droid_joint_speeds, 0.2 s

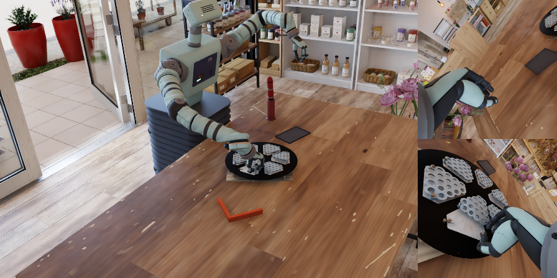R joints 72 60 -69 54 146 -74 -56, 612 -328 38, -1 -4 -100, 30 95 -4, 7, tips 14 25 90, 15 54 92, 6 36 62. L joints 58 106 -28 121 114 -76 55, 469 332 295, 0 0 -100, -98 18 0, 10, tips 13 -27 105, 18 -51 105, 3 -50 105. Torso joints 187. Base. Camera 1396 -1573 1007, -55 68 -48, 80 60 -7

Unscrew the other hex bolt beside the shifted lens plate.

[-0.06, 0.23, -0.08, 0.46, -0.31, 0.63, 0.51, 0.92, 0.000, 0.000, 0.000, 0.000, 0.000, 0.000, 0.000, 0.000, 0.000, 0.00, 0.01, 0.00, 0.00, 0.00, 0.00, 0.00, 0.87, 0.000, 0.000, 0.000, 0.000, 0.000, 0.000, 0.000, 0.000, 0.000, 0.000, 0.000, 0.000, 0.00]
